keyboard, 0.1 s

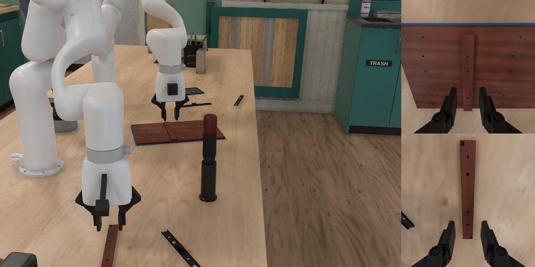R -188 534 837, 0 100 0, -100 0 -8, 40. L -97 514 1495, 0 100 0, 97 0 24, 34. Camera 593, 1 37 93, 100 -2 0

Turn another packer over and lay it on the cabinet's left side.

R> f7 w2 x1
